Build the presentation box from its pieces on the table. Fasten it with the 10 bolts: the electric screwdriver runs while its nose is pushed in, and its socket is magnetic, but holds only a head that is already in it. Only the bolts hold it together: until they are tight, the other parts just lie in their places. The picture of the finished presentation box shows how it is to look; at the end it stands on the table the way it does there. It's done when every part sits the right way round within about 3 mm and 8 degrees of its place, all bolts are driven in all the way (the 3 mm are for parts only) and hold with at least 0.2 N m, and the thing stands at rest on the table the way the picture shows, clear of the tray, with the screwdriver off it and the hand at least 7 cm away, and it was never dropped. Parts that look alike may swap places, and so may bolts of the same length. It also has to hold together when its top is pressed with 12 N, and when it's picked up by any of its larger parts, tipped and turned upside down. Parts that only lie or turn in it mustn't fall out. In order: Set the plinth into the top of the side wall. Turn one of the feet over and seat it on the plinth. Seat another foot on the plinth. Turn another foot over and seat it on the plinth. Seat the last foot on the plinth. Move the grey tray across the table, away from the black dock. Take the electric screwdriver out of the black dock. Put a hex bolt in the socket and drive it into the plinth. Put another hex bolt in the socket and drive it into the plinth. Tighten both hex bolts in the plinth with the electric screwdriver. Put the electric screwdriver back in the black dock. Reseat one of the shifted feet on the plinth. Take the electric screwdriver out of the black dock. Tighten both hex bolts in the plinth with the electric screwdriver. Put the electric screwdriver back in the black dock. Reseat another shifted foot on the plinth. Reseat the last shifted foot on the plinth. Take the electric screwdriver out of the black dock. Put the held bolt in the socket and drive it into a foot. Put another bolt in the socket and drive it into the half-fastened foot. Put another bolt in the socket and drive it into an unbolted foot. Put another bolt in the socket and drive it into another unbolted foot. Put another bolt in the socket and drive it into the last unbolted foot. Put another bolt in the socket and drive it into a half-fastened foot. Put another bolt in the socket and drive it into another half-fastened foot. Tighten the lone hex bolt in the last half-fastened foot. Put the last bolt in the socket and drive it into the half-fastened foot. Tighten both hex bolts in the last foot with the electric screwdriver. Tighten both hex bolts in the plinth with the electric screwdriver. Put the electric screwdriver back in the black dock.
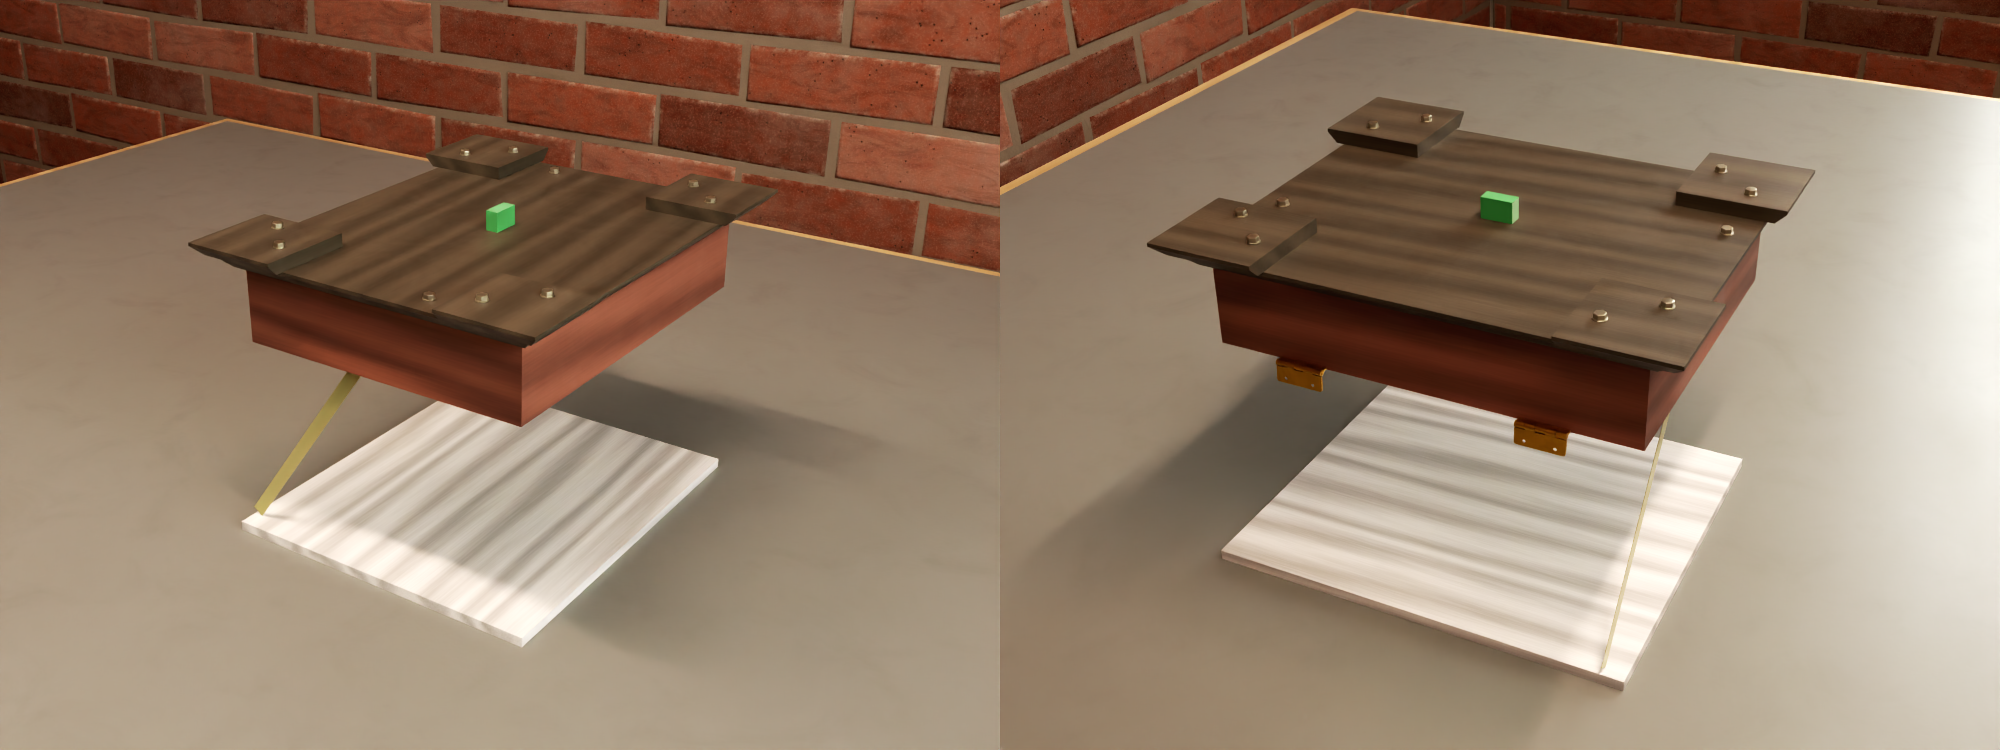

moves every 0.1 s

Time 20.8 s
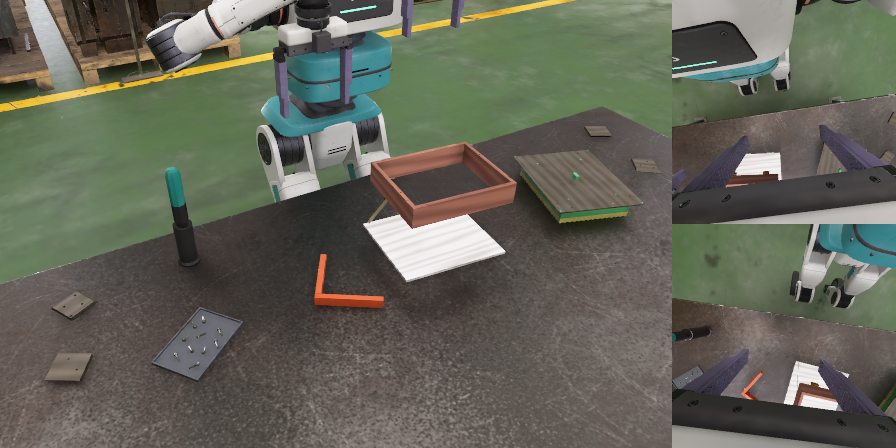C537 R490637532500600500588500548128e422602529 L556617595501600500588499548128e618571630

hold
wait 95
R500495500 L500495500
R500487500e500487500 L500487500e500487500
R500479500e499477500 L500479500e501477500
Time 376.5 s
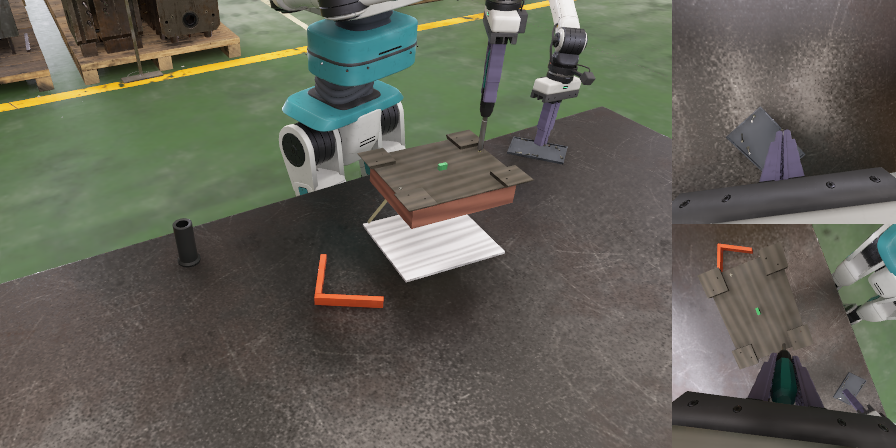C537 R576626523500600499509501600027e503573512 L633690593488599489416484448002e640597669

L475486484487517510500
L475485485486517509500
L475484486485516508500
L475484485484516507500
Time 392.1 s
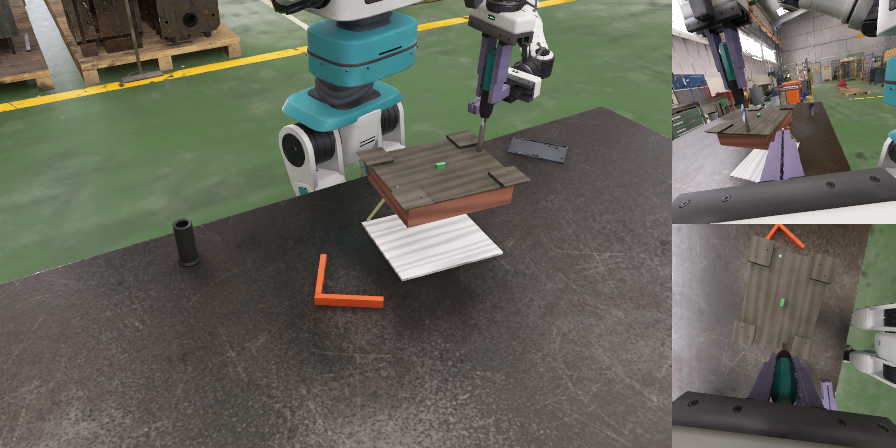C537 R576627523499600499454500589027e502554519 L578650559427514433433500574002e630627678

R502496500
R501493500
R500490500
R500489501
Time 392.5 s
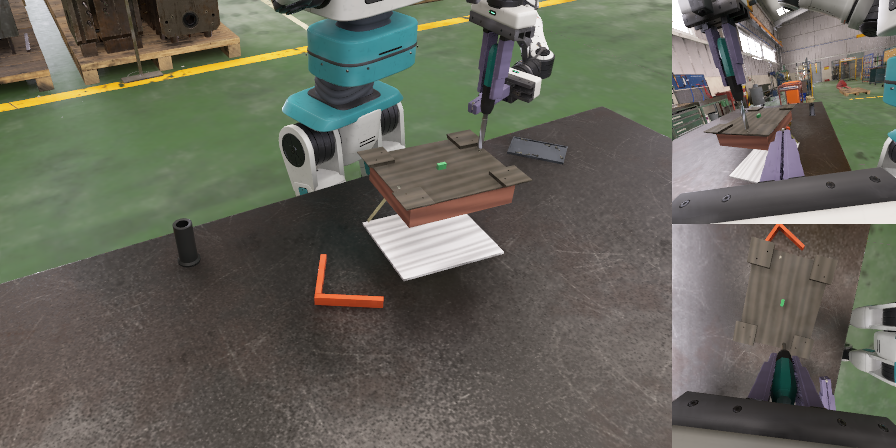C537 R576624523500600500454500589027e501553519 L578650559427514433433500574002e630627678

R500489500
R498491499
R496494498500499500500
R489496492500495500500
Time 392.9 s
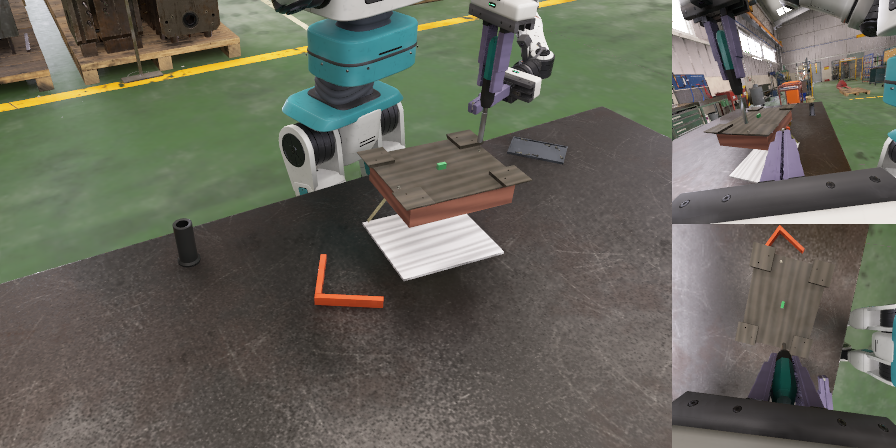C537 R575621522500600500452500588027e501552520 L578650559427514433433500574002e630627678

R479498483500489500500e479500492
R471499475500485500500
R466499472500483500500
R463499472500482500500
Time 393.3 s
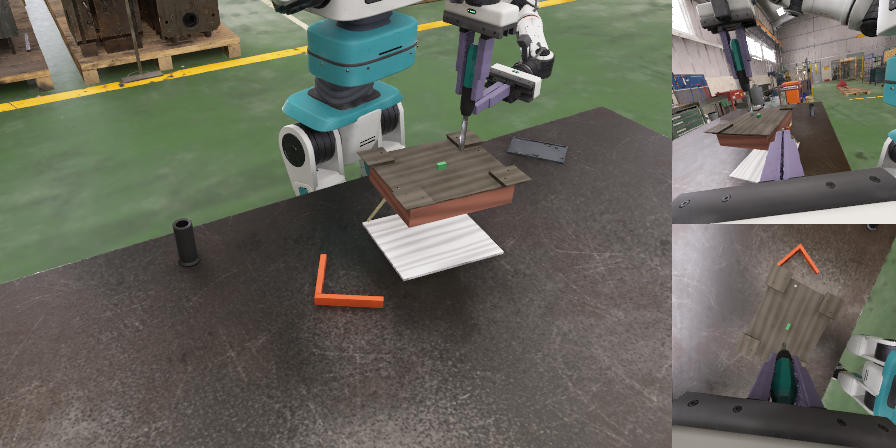C537 R562621511500600500433501574027e489553515 L578650559427514433433500574002e630627678

R462499471500482500500
R462500471500482501500
R462500470500482501500
R464500469500482500500e470508497
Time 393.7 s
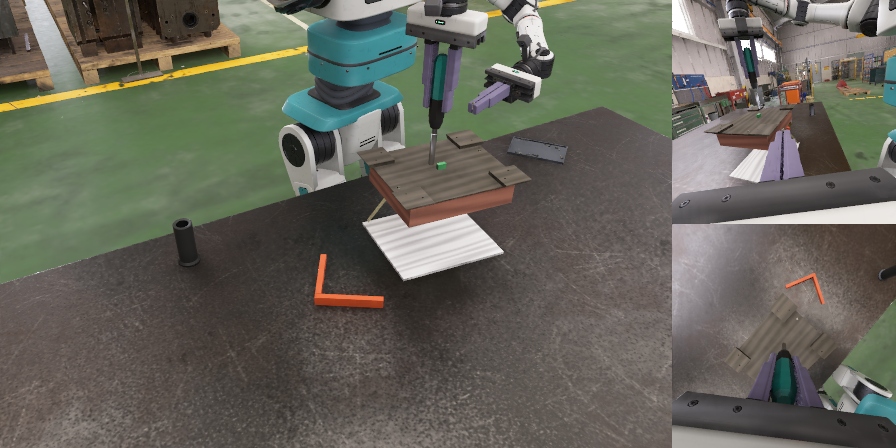C537 R545621497500600500415500553027e473558512 L578650559427514433433500574002e630627678

R465500468500482500500
R470499472500483501500
R476499477499486501500
R484500486499491500500
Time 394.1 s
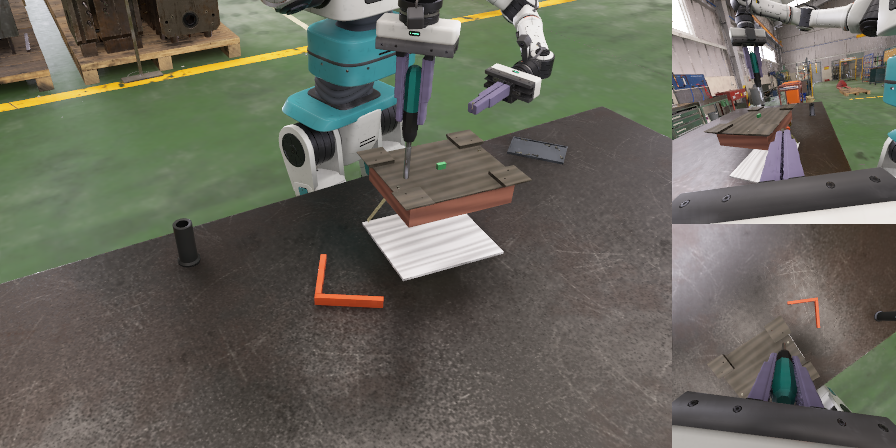C537 R532621486500600500405500532027e463562511 L578650559427514433433500574002e630627678

R492502494
R498504500
R500506501
R500506501
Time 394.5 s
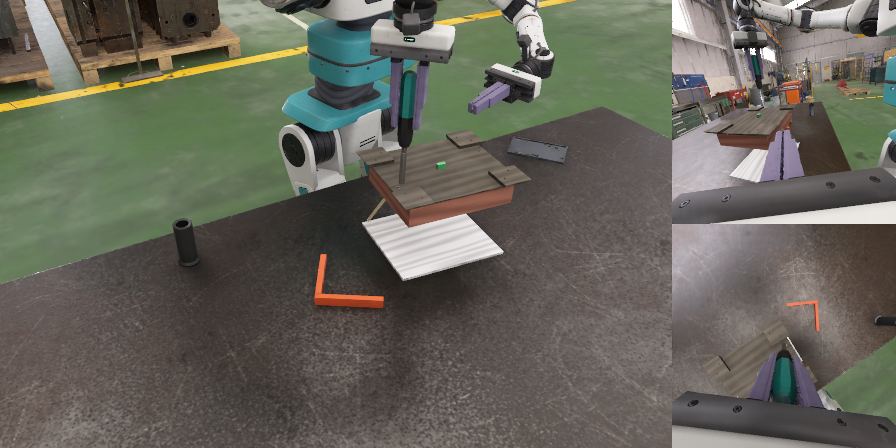C537 R531623485500600500405500531027e461563511 L578650559427514433433500574002e630627678

R500506501
R500505501
R500503501
hold
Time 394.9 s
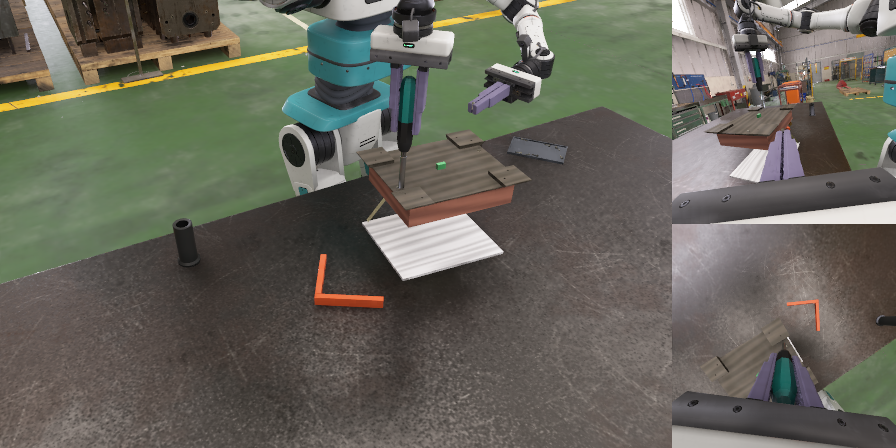C537 R531626486500600500405500531027e461564510 L578650559427514433433500574002e630627678

hold
hold
hold
hold
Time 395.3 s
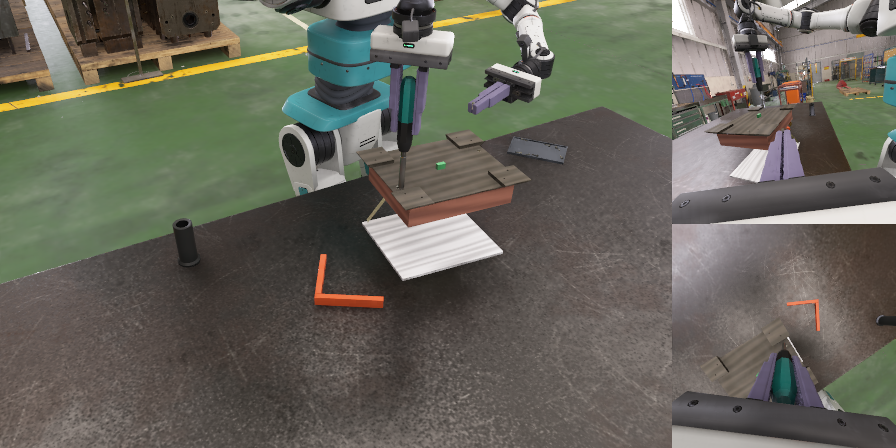C537 R531626486500600500405500531027e461564510 L578650559427514433433500574002e630627678

R500499500
R500501500
R500502500500498500500
R500502500500488500500
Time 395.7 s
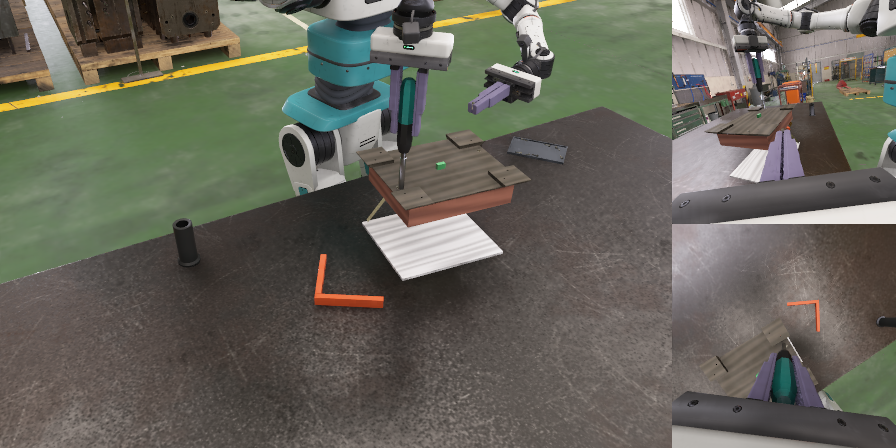C537 R531626486500600500404500527027e461564510 L578650559427514433433500574002e630627678

R500501500500478500500
R500500501500473500500
R500499501500473500500e500499500
R500499501500473500500
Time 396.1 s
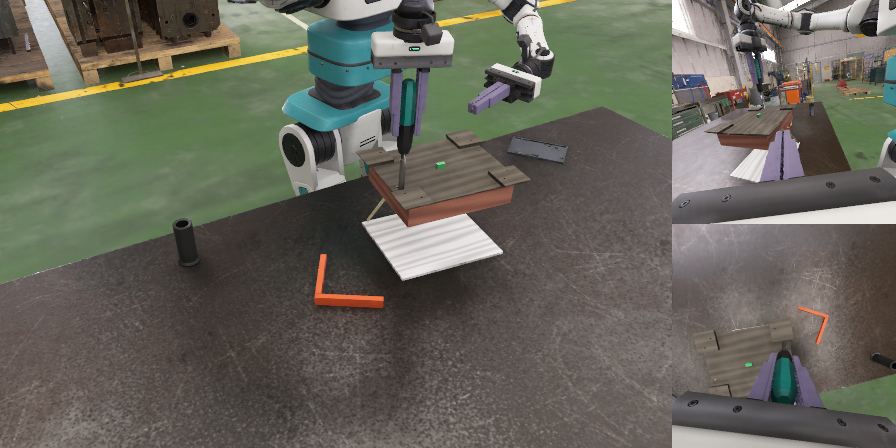C537 R531627486500600500401500487027e460565510 L578650559427514433433500574002e630627678

R500498501500473500500
R499499500500473500500
R500499499500473500500
R501499499500473500500
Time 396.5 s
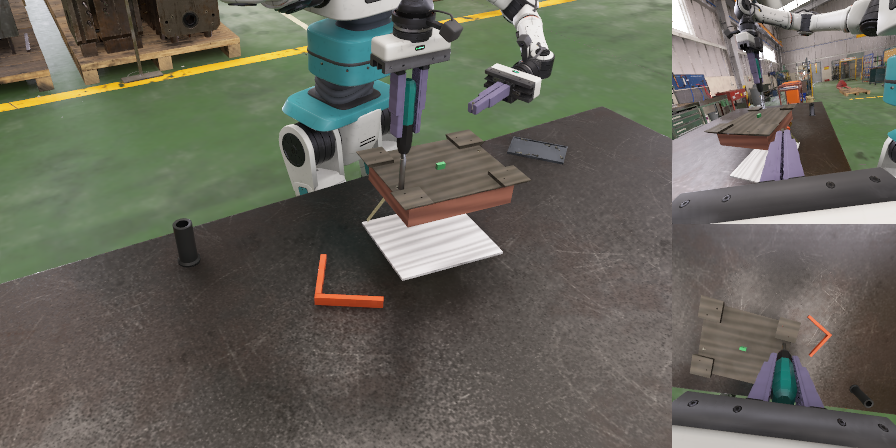C537 R531627485500600500415500448027e460566510 L578650559427514433433500574002e630627678

R501500499500473500500
R500500500500473500500
R500499501500474500500e499499501
R499499501500477500500
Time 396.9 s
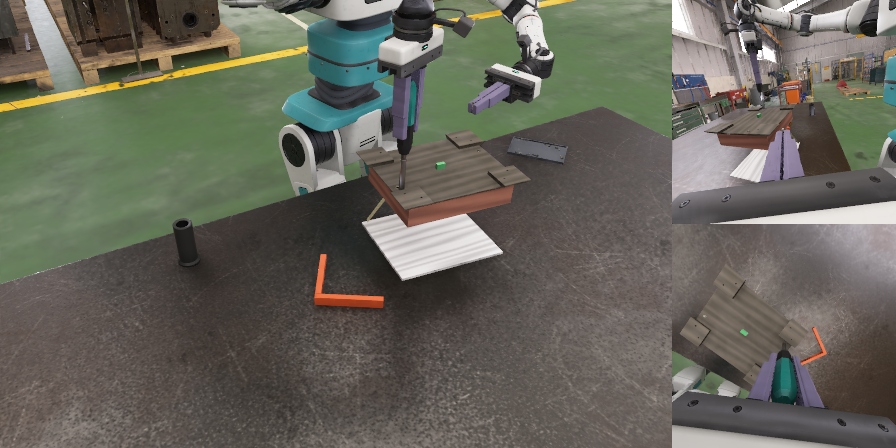C537 R531627485500600500442500418027e461567510 L578650559427514433433500574002e630627678

R500499501500482500500
R500499500500490500500
hold
hold
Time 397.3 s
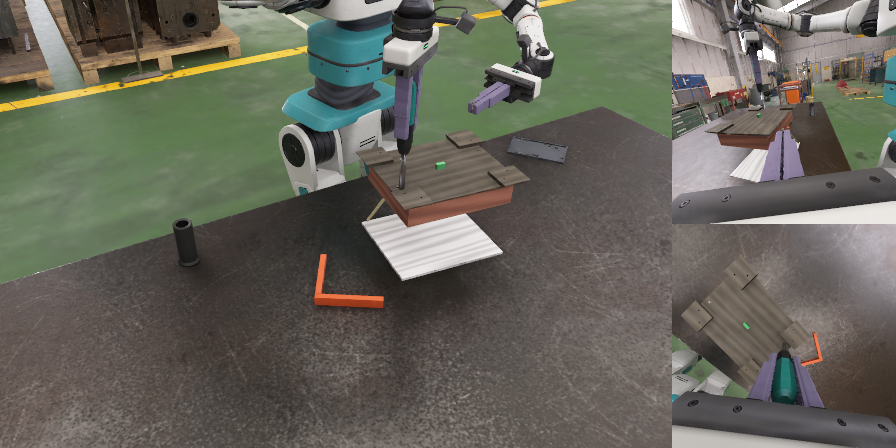C537 R531627485500600500453500412027e461567510 L578650559427514433433500574002e630627678

R500499500500500500500
hold
hold
hold
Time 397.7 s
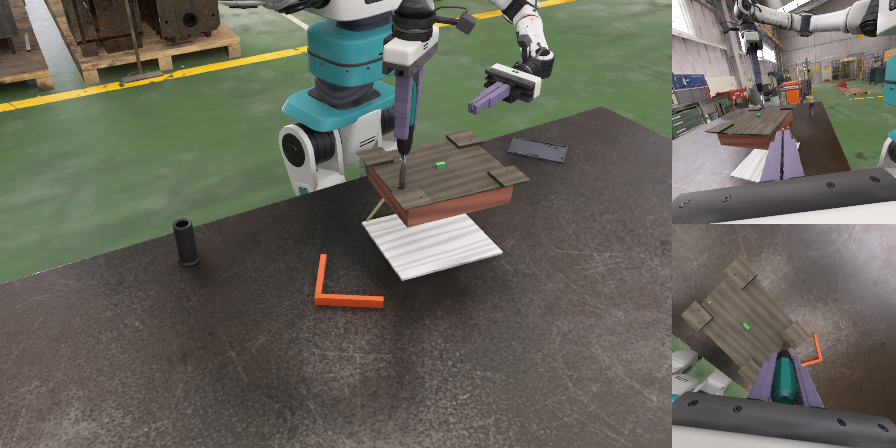C537 R531627485500600500453500412027e461567510 L578650559427514433433500574002e630627678

hold
hold
hold
hold
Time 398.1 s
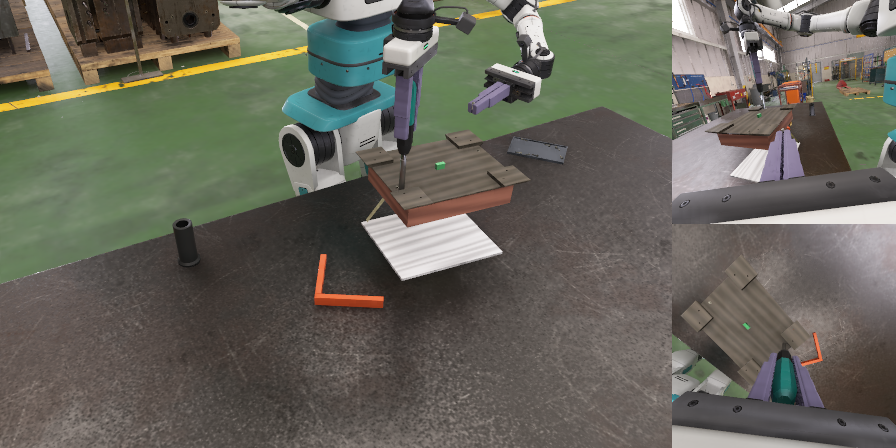C537 R531627485500600500453500412027e461567510 L578650559427514433433500574002e630627678

hold
hold
hold
hold
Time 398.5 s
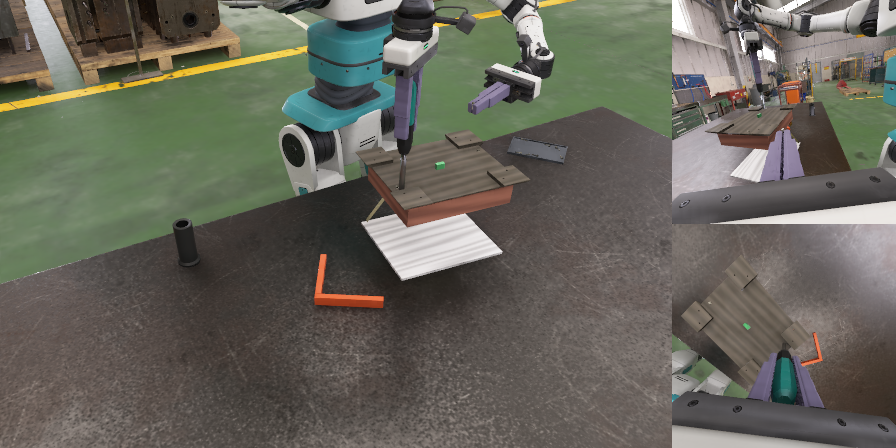C537 R531627485500600500453500412027e461567510 L578650559427514433433500574002e630627678

hold
hold
hold
hold
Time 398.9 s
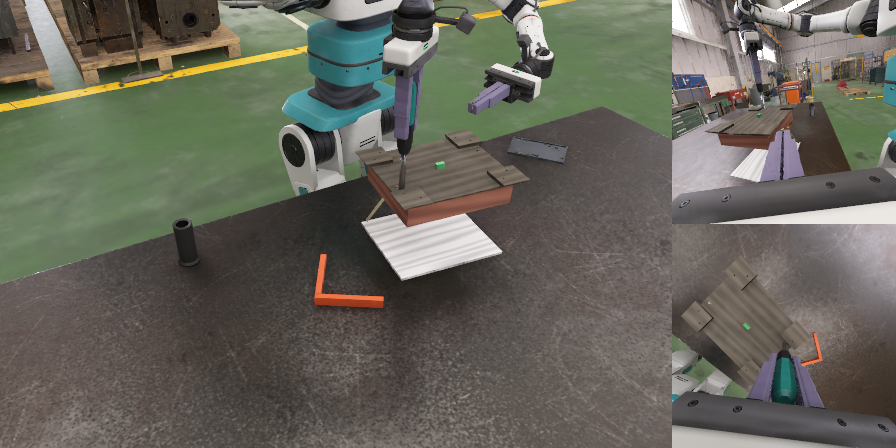C537 R531627485500600500453500412027e461567510 L578650559427514433433500574002e630627678

hold
hold
hold
hold
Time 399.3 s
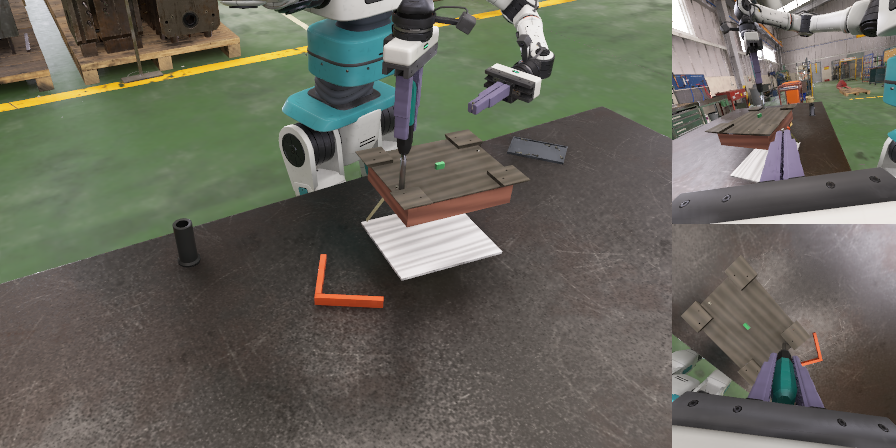C537 R531627485500600500453500412027e461567510 L578650559427514433433500574002e630627678

hold
hold
hold
hold
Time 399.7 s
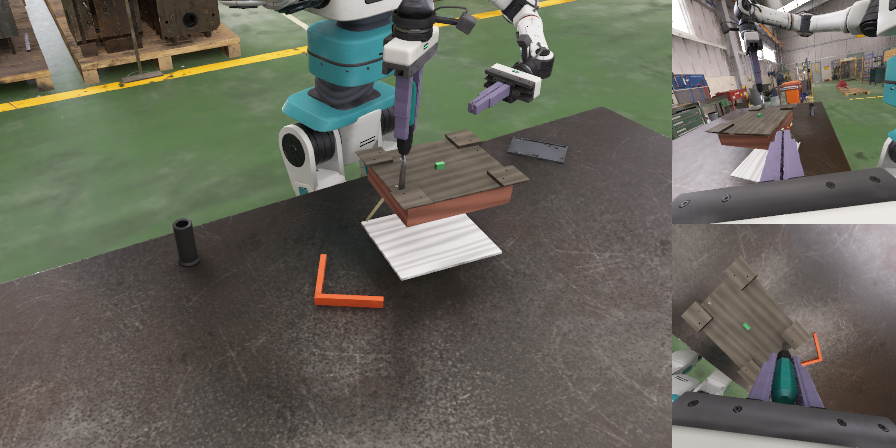C537 R531627485500600500453500412027e461567510 L578650559427514433433500574002e630627678

hold
hold
hold
hold
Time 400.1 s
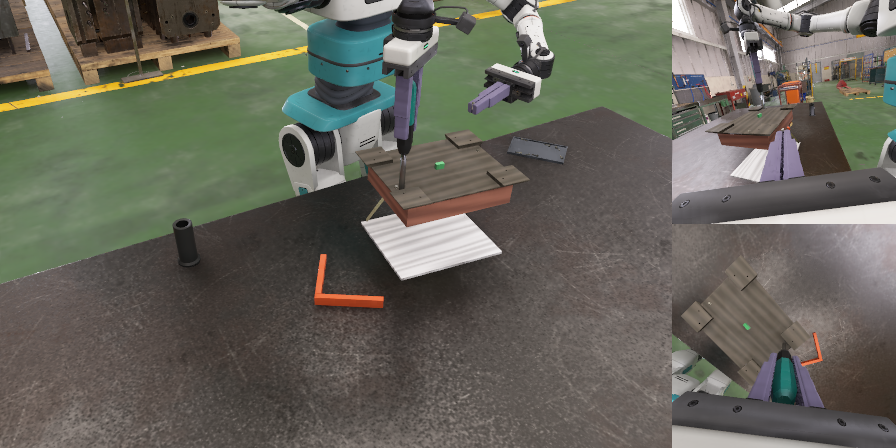C537 R531627485500600500453500412027e461567510 L578650559427514433433500574002e630627678

hold
hold
hold
hold
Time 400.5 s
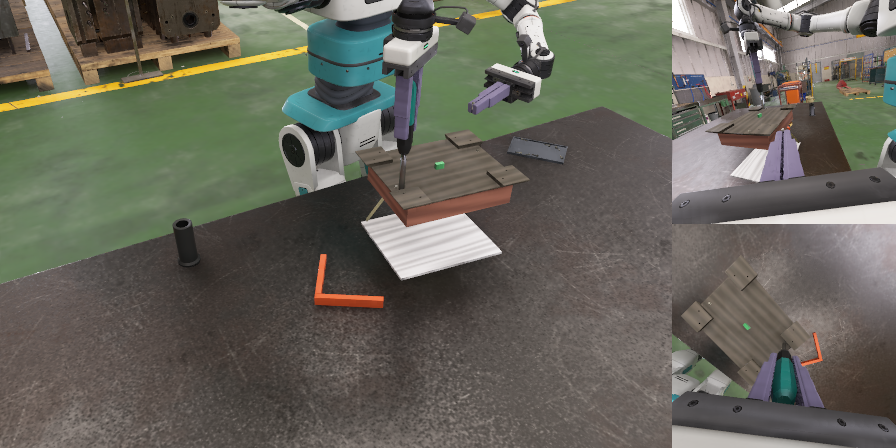C537 R531627485500600500453500412027e461567510 L578650559427514433433500574002e630627678

hold
hold
hold
hold
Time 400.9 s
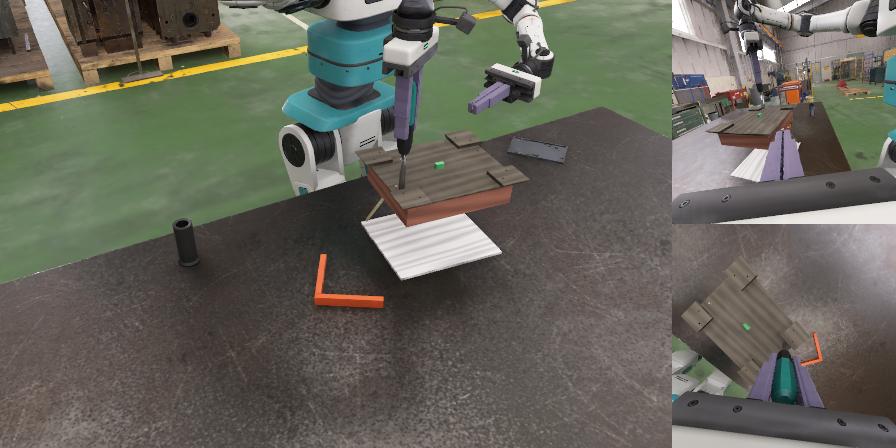C537 R531627485500600500453500412027e461567510 L578650559427514433433500574002e630627678

hold
hold
hold
hold
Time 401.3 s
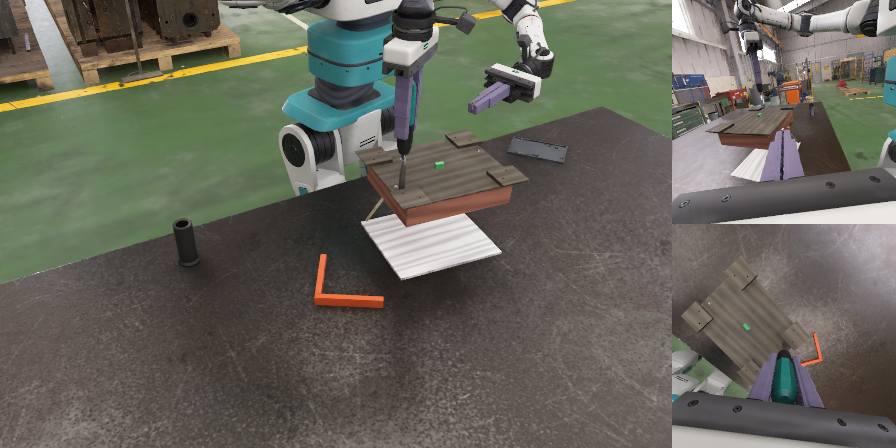C537 R531627485500600500453500412027e461567510 L578650559427514433433500574002e630627678

hold
hold
hold
hold
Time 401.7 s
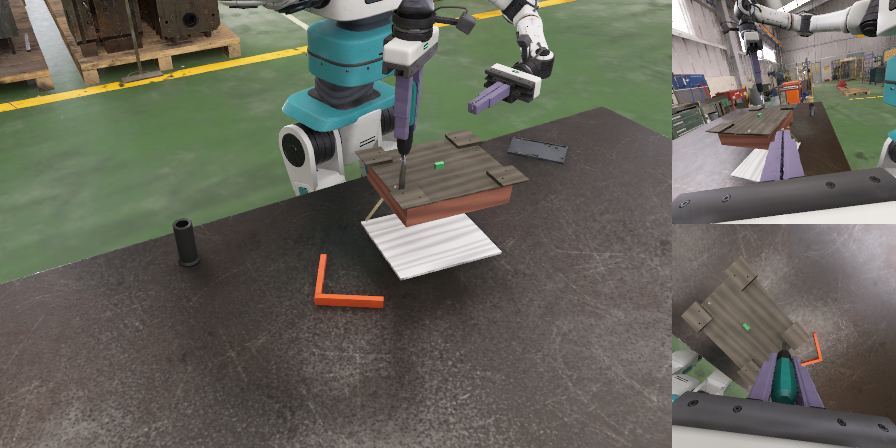C537 R531627485500600500453500412027e461567510 L578650559427514433433500574002e630627678

hold
hold
hold
hold
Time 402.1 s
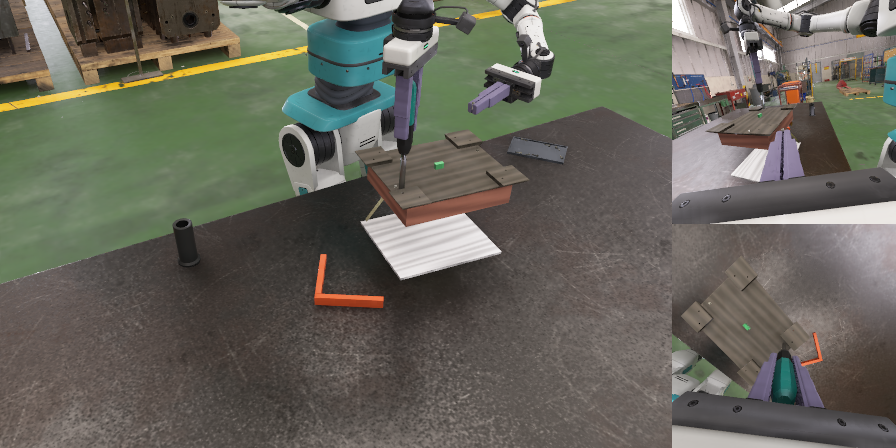C537 R531627485500600500453500412027e461567510 L578650559427514433433500574002e630627678

hold
hold
hold
hold
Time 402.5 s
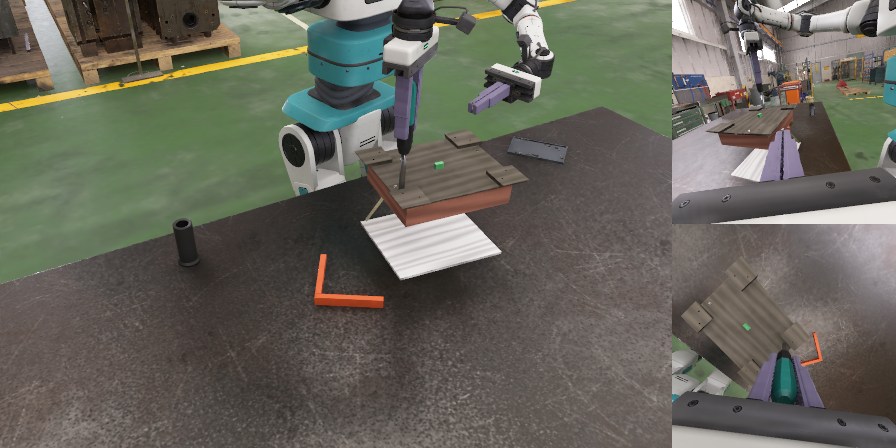C537 R531627485500600500453500412027e461567510 L578650559427514433433500574002e630627678

hold
hold
hold
hold
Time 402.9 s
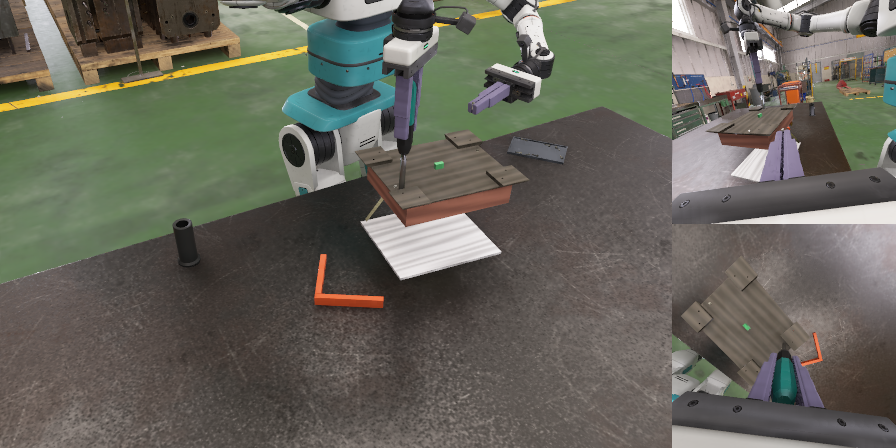C537 R531627485500600500453500412027e461567510 L578650559427514433433500574002e630627678

hold
hold
hold
hold
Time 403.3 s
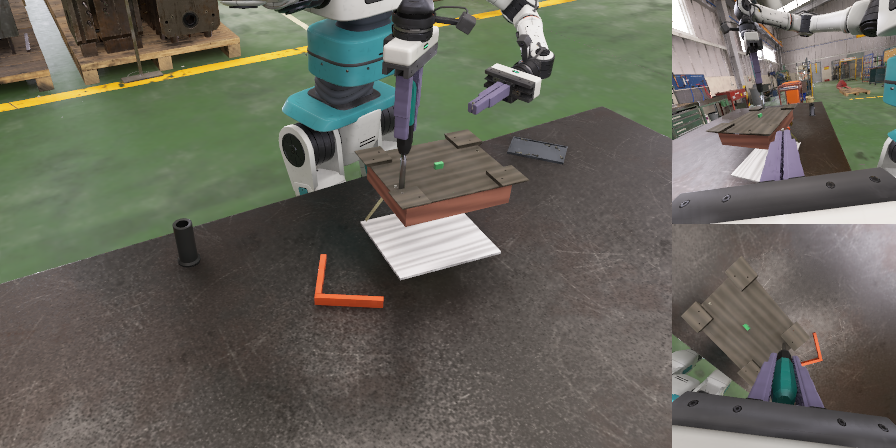C537 R531627485500600500453500412027e461567510 L578650559427514433433500574002e630627678

hold
hold
hold
hold
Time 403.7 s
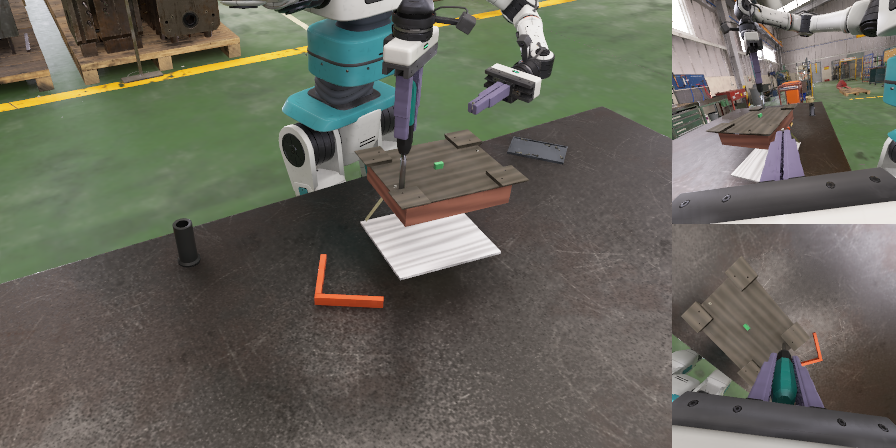C537 R531627485500600500453500412027e461567510 L578650559427514433433500574002e630627678

hold
hold
hold
hold
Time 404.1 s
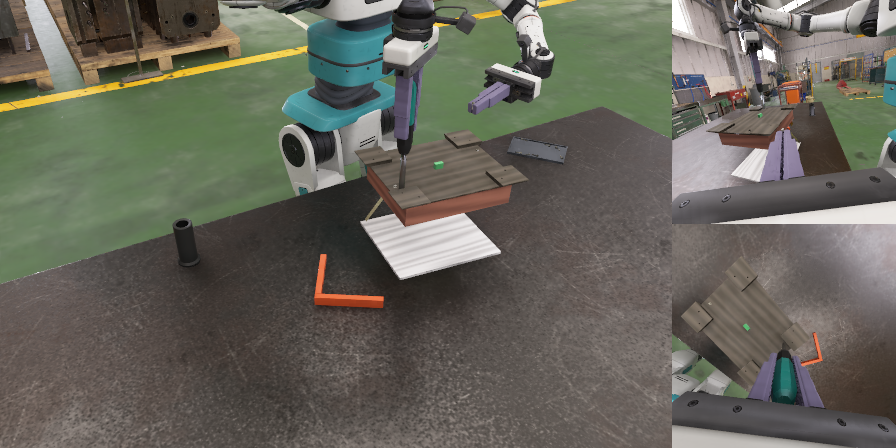C537 R531627485500600500453500412027e461567510 L578650559427514433433500574002e630627678

hold
hold
hold
hold
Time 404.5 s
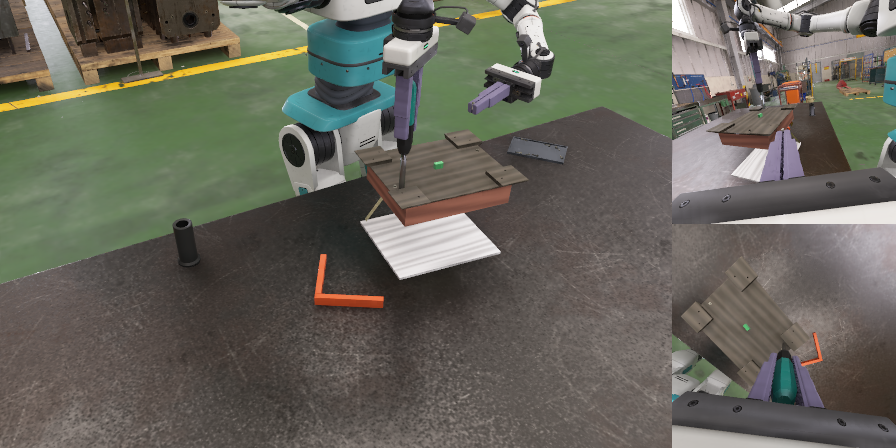C537 R531627485500600500453500412027e461567510 L578650559427514433433500574002e630627678

hold
hold
hold
hold
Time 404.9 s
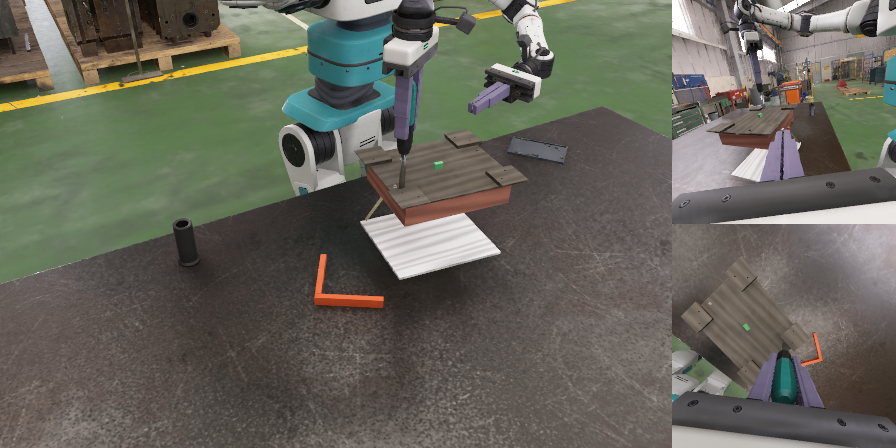C537 R531627485500600500453500412027e461567510 L578650559427514433433500574002e630627678

hold
hold
hold
hold
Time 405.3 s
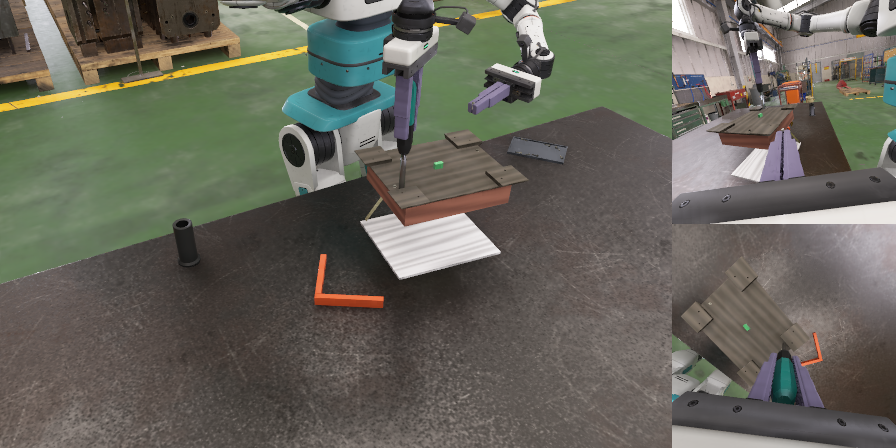C537 R531627485500600500453500412027e461567510 L578650559427514433433500574002e630627678

hold
hold
hold
hold
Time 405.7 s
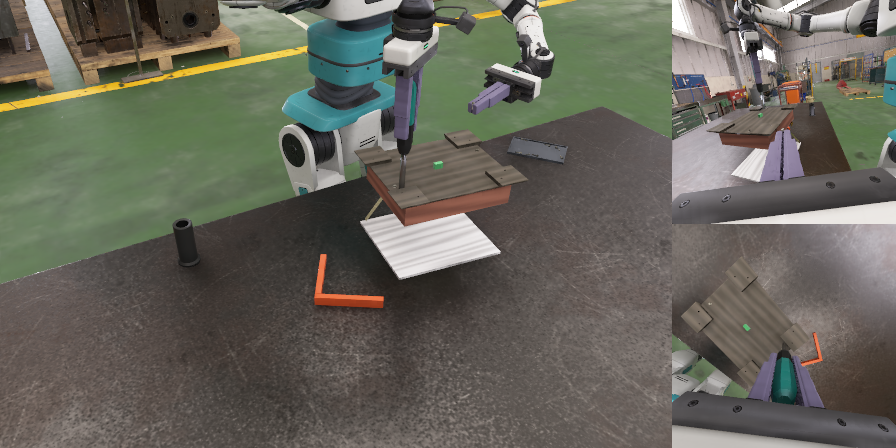C537 R531627485500600500453500412027e461567510 L578650559427514433433500574002e630627678

hold
hold
hold
hold
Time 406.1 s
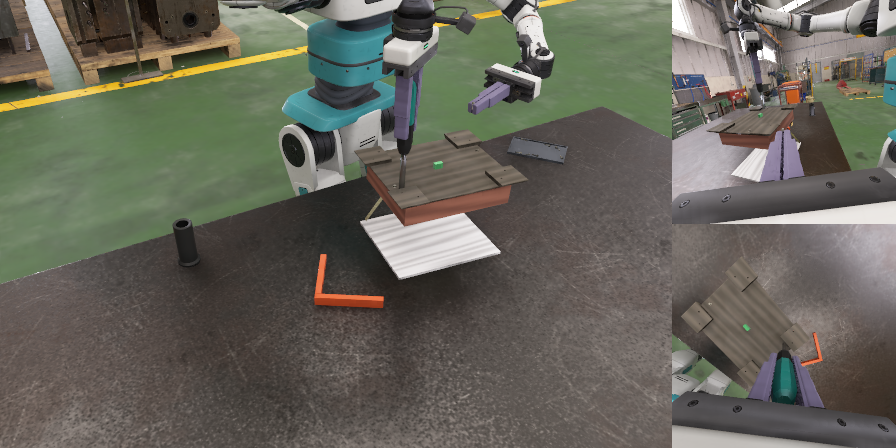C537 R531627485500600500453500412027e461567510 L578650559427514433433500574002e630627678

hold
hold
hold
hold
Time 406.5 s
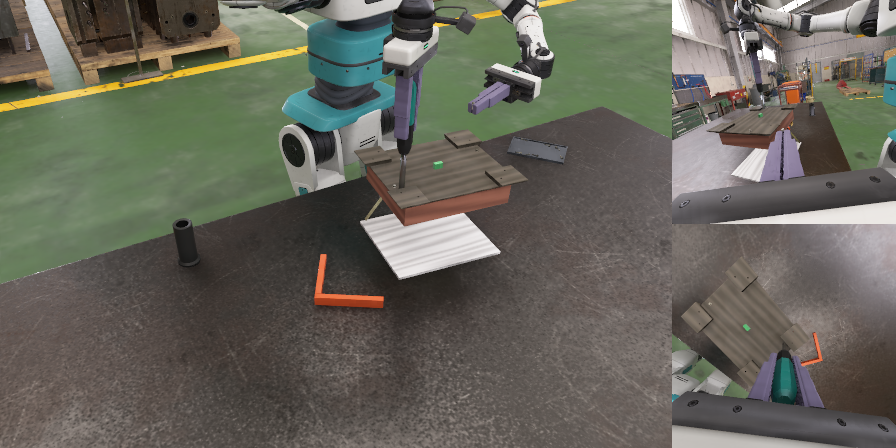C537 R531627485500600500453500412027e461567510 L578650559427514433433500574002e630627678

hold
hold
hold
hold
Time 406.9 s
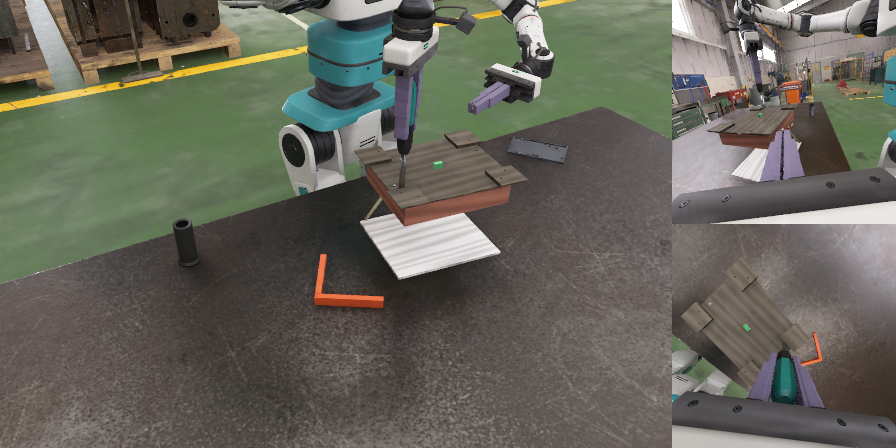C537 R531627485500600500453500412027e461567510 L578650559427514433433500574002e630627678

hold
hold
hold
hold
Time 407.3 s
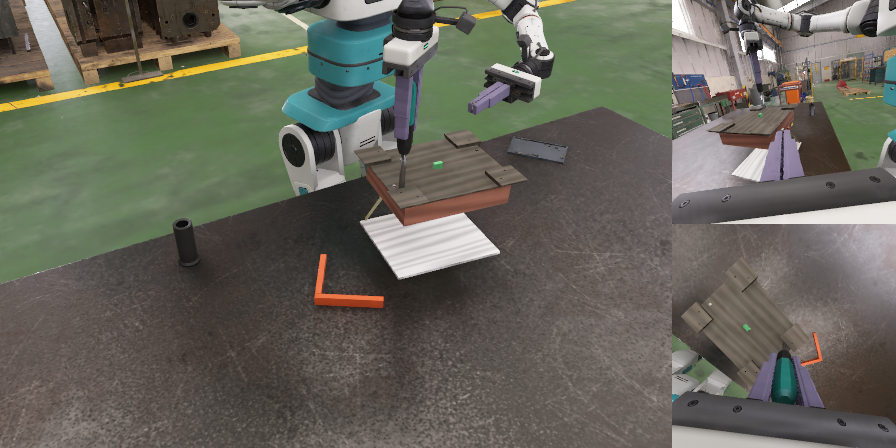C537 R531627485500600500453500412027e461567510 L578650559427514433433500574002e630627678

hold
hold
hold
hold
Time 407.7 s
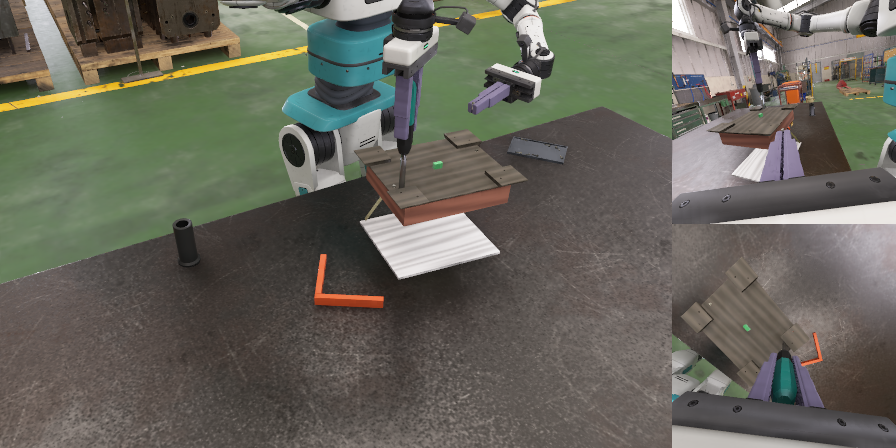C537 R531627485500600500453500412027e461567510 L578650559427514433433500574002e630627678

hold
hold
hold
hold
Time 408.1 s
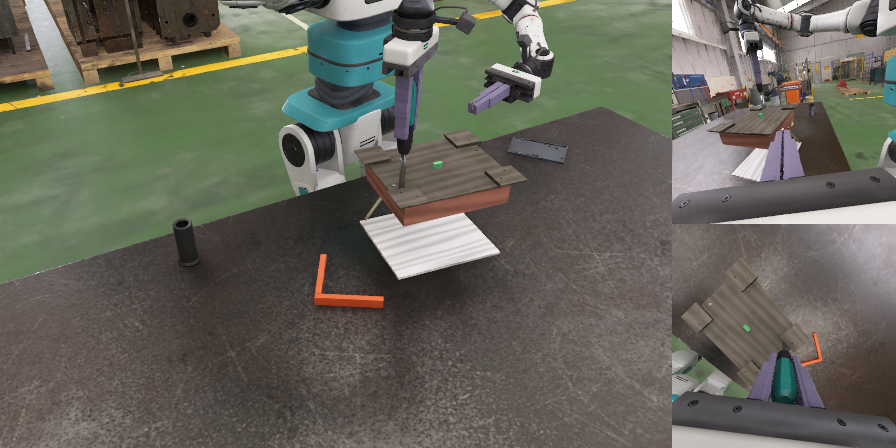C537 R531627485500600500453500412027e461567510 L578650559427514433433500574002e630627678

hold
hold
hold
hold
